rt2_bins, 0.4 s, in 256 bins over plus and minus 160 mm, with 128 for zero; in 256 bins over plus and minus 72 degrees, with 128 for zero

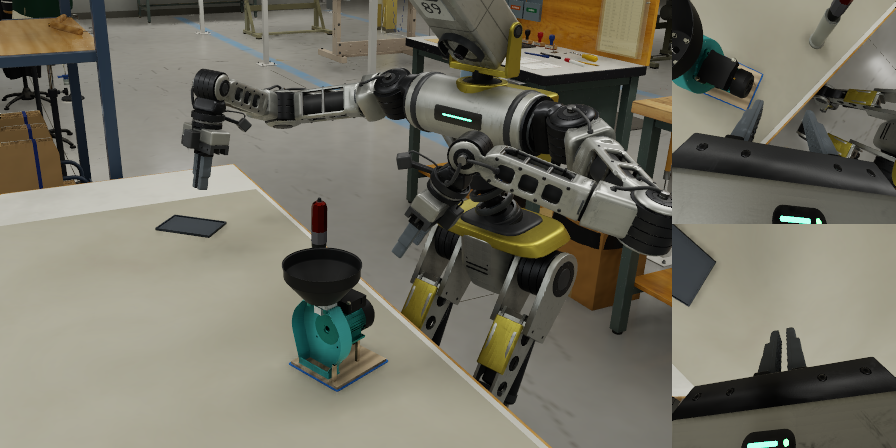R 463 -400 192, 20 0 -98, 0 100 0, 9. L 364 111 192, 13 -47 -87, -96 -27 0, 56. Base. Camera 1278 920 724, -62 -68 -38, -74 67 1

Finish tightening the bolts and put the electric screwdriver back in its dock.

0 128 128 128 128 128 128 233 133 194 128 128 128 128 125 128 128 128
